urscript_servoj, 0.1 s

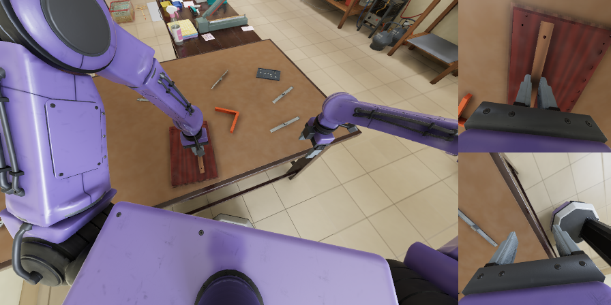R joints 119 49 50 109 -55 -80 -33, 481 -230 112, 0 0 -100, -96 -28 0, 72. L joints 142 -2 7 122 -2 -24 44, 411 202 56, 0 1 -100, -40 92 1, 18. Torso joints 703. Base. Camera 114 11 640, 47 9 -88, 19 -98 0
servoj([2.0725, 0.8618, 0.8679, 1.9003, -0.9537, -1.4046, -0.5710]) # right
rq_move(58) # right
servoj([2.4756, -0.0394, 0.1222, 2.1261, -0.0409, -0.4114, 0.7721]) # left
rq_move(207) # left
set_torso([0.703])
set_base([0.000, 0.000, 0.0000])

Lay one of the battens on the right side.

servoj([2.0727, 0.8624, 0.8680, 1.9011, -0.9541, -1.4042, -0.5709]) # right
servoj([2.4538, -0.0744, 0.1616, 2.1125, -0.0233, -0.3999, 0.7955]) # left
rq_move(254) # left
set_base([0.000, 0.000, -0.0001])
